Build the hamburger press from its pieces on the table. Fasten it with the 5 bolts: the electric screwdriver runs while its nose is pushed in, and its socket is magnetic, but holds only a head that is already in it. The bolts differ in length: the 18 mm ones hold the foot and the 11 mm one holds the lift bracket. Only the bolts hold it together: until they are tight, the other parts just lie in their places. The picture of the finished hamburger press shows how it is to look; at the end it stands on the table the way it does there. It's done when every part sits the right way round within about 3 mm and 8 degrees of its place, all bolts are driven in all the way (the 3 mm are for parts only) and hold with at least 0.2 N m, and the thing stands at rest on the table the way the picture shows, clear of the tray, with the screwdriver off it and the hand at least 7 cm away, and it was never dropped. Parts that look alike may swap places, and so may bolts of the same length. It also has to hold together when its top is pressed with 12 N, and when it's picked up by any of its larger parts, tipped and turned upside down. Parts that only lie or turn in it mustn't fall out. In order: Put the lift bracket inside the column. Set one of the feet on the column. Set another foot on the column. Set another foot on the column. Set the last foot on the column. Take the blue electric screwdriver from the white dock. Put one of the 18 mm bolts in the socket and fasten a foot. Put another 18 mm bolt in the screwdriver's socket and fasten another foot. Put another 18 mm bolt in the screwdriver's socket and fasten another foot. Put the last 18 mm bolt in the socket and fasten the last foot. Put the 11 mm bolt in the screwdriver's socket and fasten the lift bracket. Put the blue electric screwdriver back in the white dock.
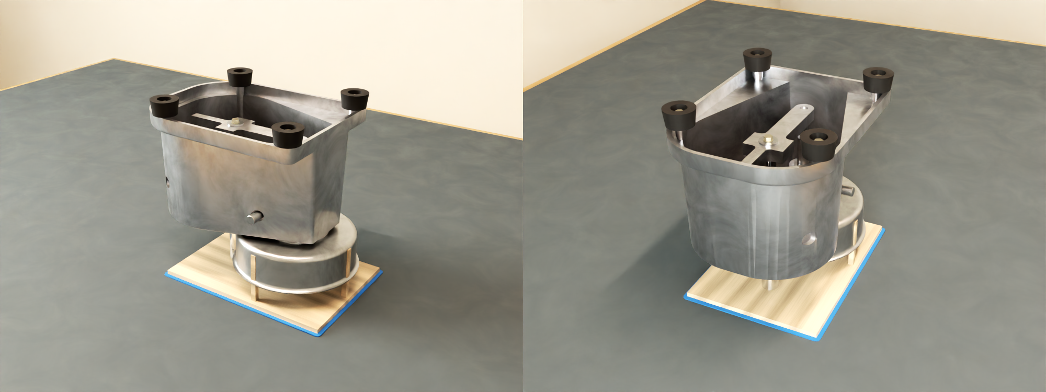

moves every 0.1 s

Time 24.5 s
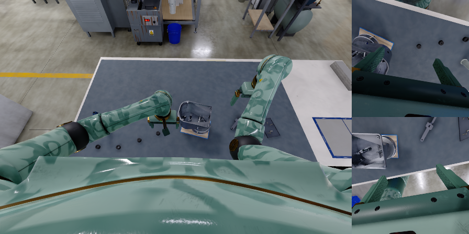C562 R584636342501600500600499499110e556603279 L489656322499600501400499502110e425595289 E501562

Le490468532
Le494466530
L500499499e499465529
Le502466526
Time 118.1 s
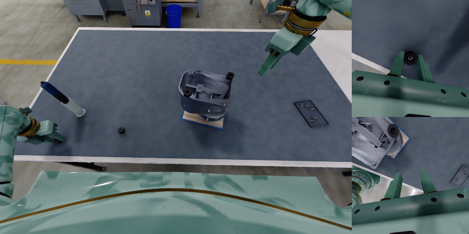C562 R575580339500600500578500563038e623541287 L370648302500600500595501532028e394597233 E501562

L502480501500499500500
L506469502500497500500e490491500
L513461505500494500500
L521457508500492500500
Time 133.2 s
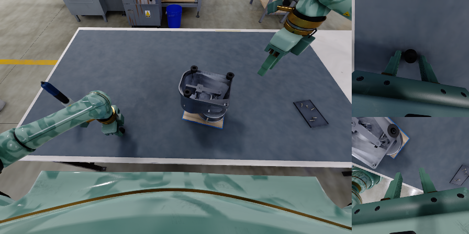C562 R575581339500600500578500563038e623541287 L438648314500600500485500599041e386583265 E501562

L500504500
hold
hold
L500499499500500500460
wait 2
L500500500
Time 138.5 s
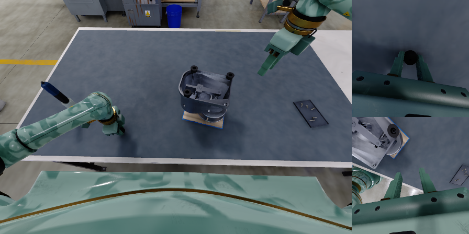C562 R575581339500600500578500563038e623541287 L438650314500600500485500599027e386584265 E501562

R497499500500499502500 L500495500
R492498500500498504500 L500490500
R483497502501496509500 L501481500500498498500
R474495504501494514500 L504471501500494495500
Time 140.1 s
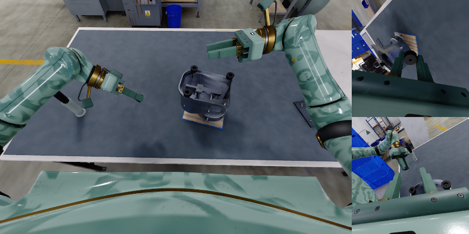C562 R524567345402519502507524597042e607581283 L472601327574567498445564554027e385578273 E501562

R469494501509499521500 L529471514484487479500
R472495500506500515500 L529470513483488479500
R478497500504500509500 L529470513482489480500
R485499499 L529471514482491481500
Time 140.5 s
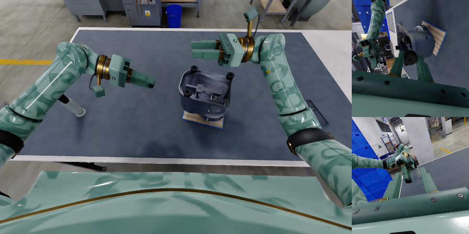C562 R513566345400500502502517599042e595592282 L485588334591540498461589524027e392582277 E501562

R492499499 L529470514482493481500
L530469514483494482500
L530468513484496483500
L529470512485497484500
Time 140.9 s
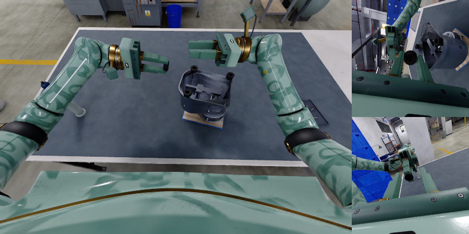C562 R512566345400500502502517599042e593592282 L498574340599514497486599497027e402586284 E501562

L525473511487498487500e525508512
L520477510490499491500
L514483507494499494500
L509490505497499496500
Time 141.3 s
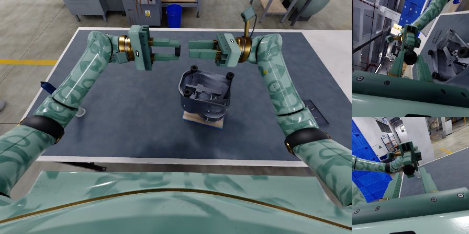C562 R512566345400500502502517599042e593592282 L506566344600501498498599484027e411587289 E501562

L504495502
hold
L500500500500500500500
L500500500
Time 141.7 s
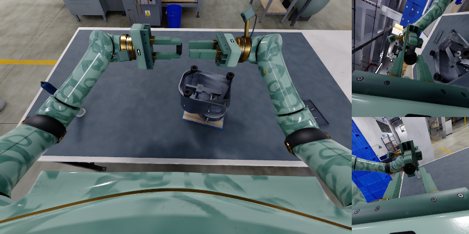C562 R512566345400500502502517599042e593592282 L506565345600500498500599483027e412588289 E501562

hold
hold
hold
R500500499500500500497
R495499500
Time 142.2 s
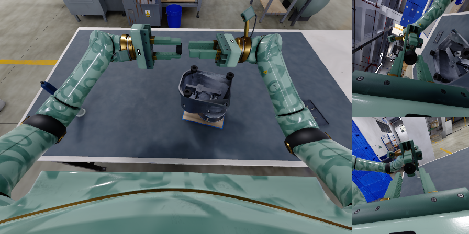C562 R512566345400500502502517599039e593592282 L506565345600500498500599483027e412588289 E501562

R489498500
R485498499
R484498499
R486499499
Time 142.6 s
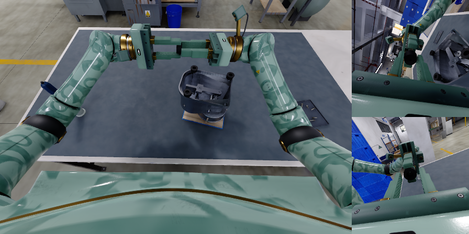C562 R506565345400500502502517599039e590593283 L506565345600500498500599483027e412588289 E501562

R489500499500500500503
hold
R499499500500500500496
R500500500500500499460
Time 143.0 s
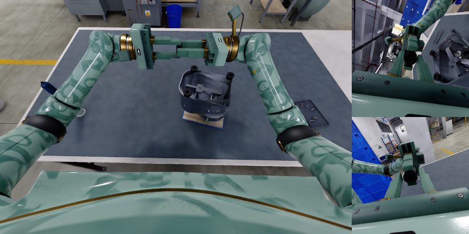C562 R503565345400500502502517599029e588593284 L506565345600500498500599483027e412588289 E501562

R500500499500500499463
hold
hold
R500500500
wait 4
L500499499500500500514
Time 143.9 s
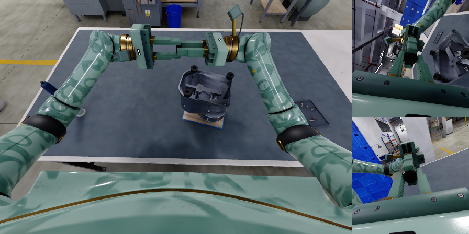C562 R503565345400500502502517599028e588593284 L506565345600500498500599483027e412588289 E501562

hold
hold
hold
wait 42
R502499499 L499500499
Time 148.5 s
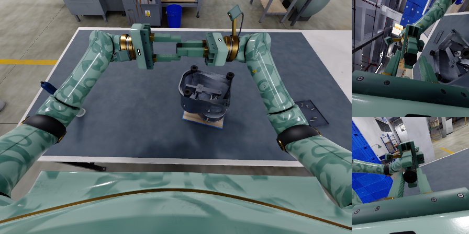C562 R503565345400501502502517598028e589593284 L506565344600500498500599483041e412588289 E501562

R507499500 L493500499
R513500499501500498500 L485500500501500500500
R521503498504500492500 L473500500504500502500
R529506495507499484500 L463502499508501505500
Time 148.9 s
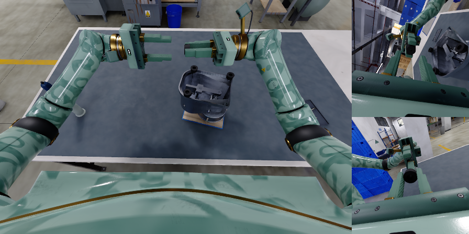C562 R509566345400506502503515599028e593591284 L499565345600501499498599486041e408587287 E501562

R533508491510498477500 L458503498516502508500
R533511488511497473500 L457504497523502511505
R532513485511495471500 L458504497526504513500
R529513483511493470500 L459504497527506514500
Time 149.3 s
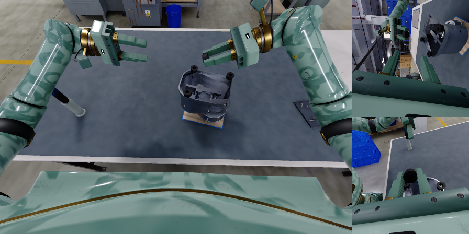C562 R525571339412547502500495600028e608579284 L479567344598520498481596521046e397581284 E501562

R527514481510492469500 L459505498529507515500
R525515479510491468500 L460506499529509516500
R523515478509490468500 L461506498529512517500
R523516479507489469500 L462505498529514517504
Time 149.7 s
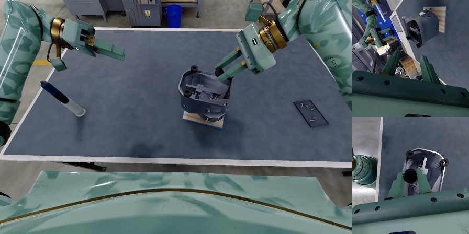C562 R536578330442582502482485597028e616565286 L461570343590543498467571562046e389574282 E501562

R523519479506488469500e501477510 L462505498529516517500
R522522480504487470500 L462505498528517517503
R520526484503488471500 L462506497527519517500
R517528489502489474500 L462507497525521518500
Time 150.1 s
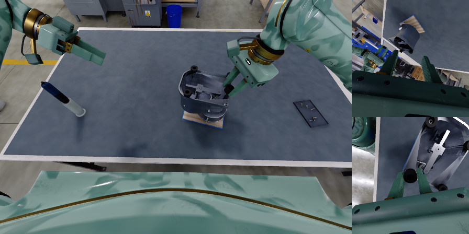C562 R546589323482598501459492591028e617557290 L445573342576565498476531592052e384568281 E501562

R511527493501491479500 L462506497524523518500
R507524497500494486500 L462506497523524518503e495491499
R503518499500497493500 L462507497521525518500
R501511499500499497500 L461508497519527518500
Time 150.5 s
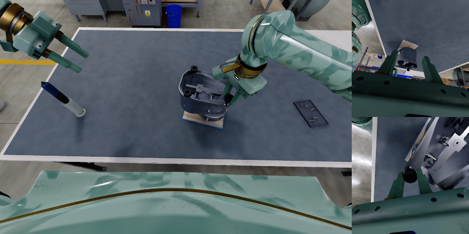C562 R548598322500600500452500588028e613557293 L428576341556583499508496600055e382564280 E501562

R500505499 L461508497517528517500
L460507497515528517500e489483494
L459507497513529518500e486478490
L458508496511529517500e487481489
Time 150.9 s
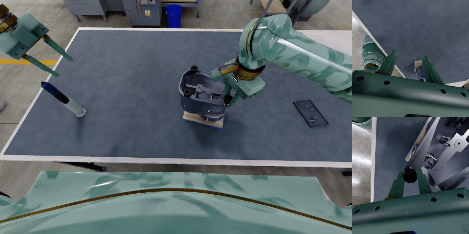C562 R548599322500600500452500588028e613558293 L410579340532595499552483584055e377557277 E501562

L459509496509529516500e489485489
L459510497507528515500
L459510497505526514500e494496490
L461512497504523513500
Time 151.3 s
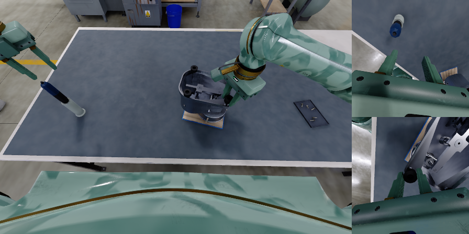C562 R548598322500600500452500588028e613558293 L392584339511599499583492554055e374553272 E501562

L467512498503519511500
L474511498501514508500
L483509499500508505500
L490506499500504503500
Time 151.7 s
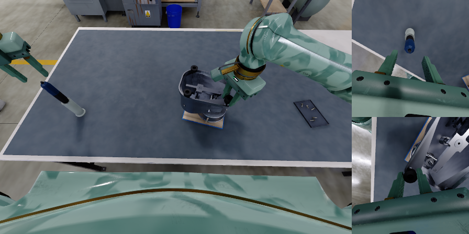C562 R548598322500600500452500588028e613558293 L382588338500600499592500538055e373555270 E501562

L496503499
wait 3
L500499500
hold
R500500499
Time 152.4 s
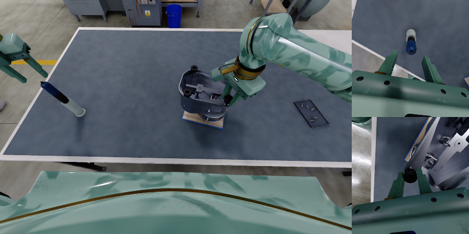C562 R548598322500600500452500588028e613558293 L381589338499600499593501538055e373556270 E501562

R501502499
R502503499
R502504500
R502504500
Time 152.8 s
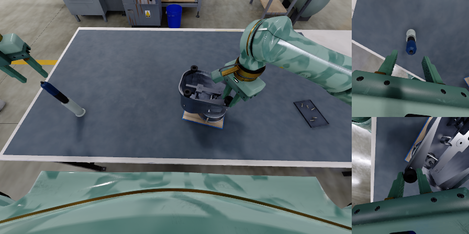C562 R549600322500600500452500587028e613559293 L381589338500600499593501538055e373556270 E501562

R501504500
R499503500
R498503499
R498503498
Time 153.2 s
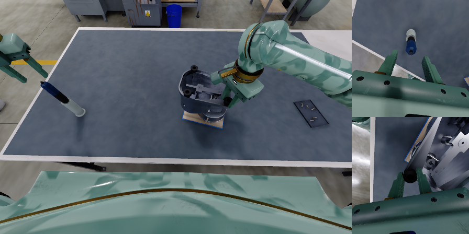C562 R549601322500600500452500588028e613560292 L381589338500600499593501538055e373556270 E501562

R498503498
R498503499
R500500500
hold
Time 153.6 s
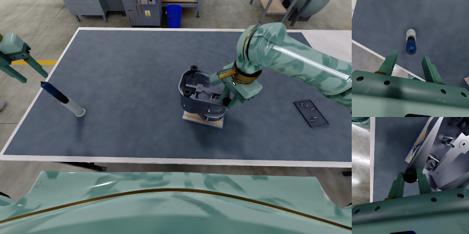C562 R548602322500600500452500587028e612560293 L381589338499600499593501538055e373556270 E501562

hold
hold
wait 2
R500500499500500500514
R500500499500500500510
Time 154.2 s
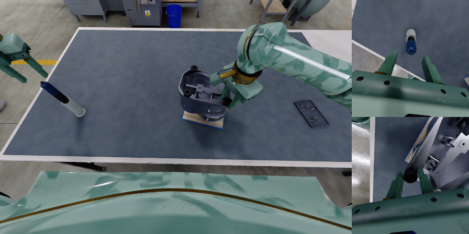C562 R548602322500600500452500587042e613560292 L381589338500600499593501538055e373556270 E501562

hold
R500499500
hold
hold
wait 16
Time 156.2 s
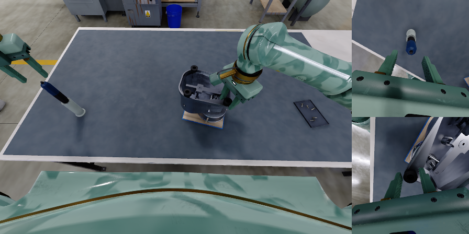C562 R548602322500600500452500588038e613560292 L381589338500600499593501538055e373556270 E501562

R500499500 L500500500500500500503
R500494500 L500505500
R500486500 L500511499500499500486
R503475499 L500519500
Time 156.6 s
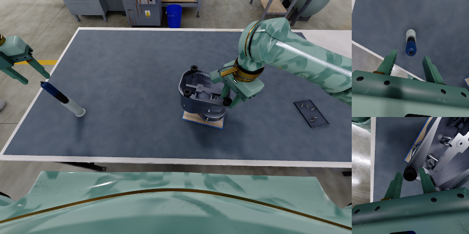C562 R548600322500600500452500587038e613558293 L381590338500600499593501538058e373557269 E501562

R509466499 L501525501500498500500
R521462500 L501528501
R531464500 L500528500
R532471499 L501525500
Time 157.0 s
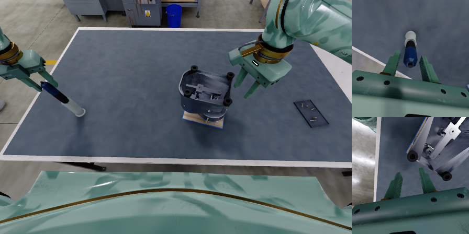C562 R555585322500600500452500588038e619546291 L382602339500600499592501540044e375564268 E501562

R527479499 L501520500
R519486500 L501516500
R512491500 L500511499
R506496500
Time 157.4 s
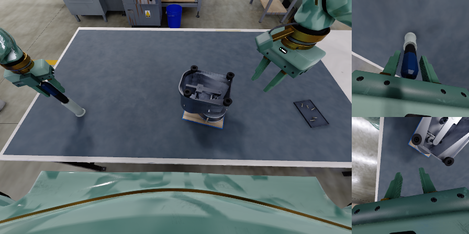C562 R565577322500600500452500587038e624541285 L382610339500600499592501540044e377568268 E501562

L500501499
L500500500
Le502504500
hold
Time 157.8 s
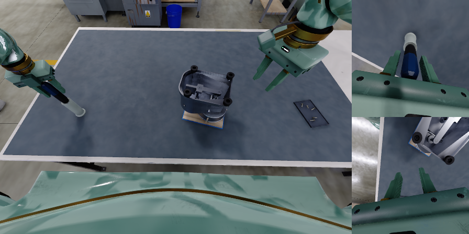C562 R566577322500600500452500588038e625541285 L382611339500600499592501540044e377568268 E501562

L500499499500500500460
L500499499500500500460
L500499500500500500460
L500500500500500500490
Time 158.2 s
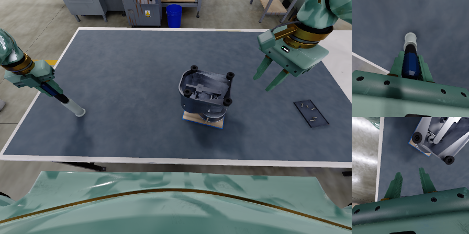C562 R566577322500600500452500588038e624541285 L382611339500600499592501540028e377569268 E501562

L500500500500500500490
L500500500500500500490
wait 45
R503503500 L500495500
R507507502500500500503 L500489500
